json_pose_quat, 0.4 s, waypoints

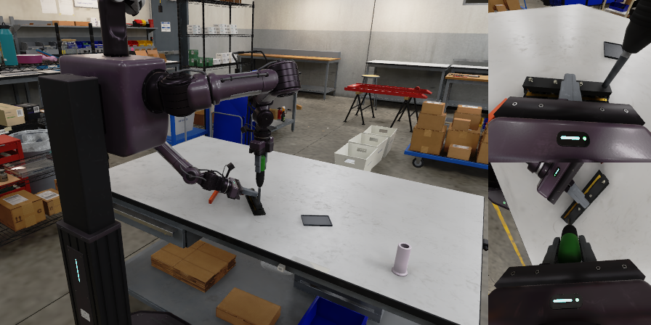R 494 -249 203, 0 0 -100, 100 0 0, 34. L 541 -197 55, 65 -67 -35, -72 -69 0, 0. Base. Camera -655 -905 719, 79 50 -35, 54 -84 2
{"right": {"position": [0.494, -0.249, 0.203], "rotation": [0.001, -0.706, -0.708, -0.002], "gripper": 0.034}, "left": {"position": [0.541, -0.197, 0.055], "rotation": [0.223, 0.757, -0.322, 0.523], "gripper": 0.000}, "base": [0.000, 0.000, 0.000]}

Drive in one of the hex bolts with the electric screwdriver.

{"right": {"position": [0.494, -0.250, 0.198], "rotation": [0.005, -0.707, -0.707, -0.003], "gripper": 0.018}, "left": {"position": [0.540, -0.196, 0.046], "rotation": [0.219, 0.765, -0.325, 0.511]}, "base": [0.000, -0.001, 0.000]}
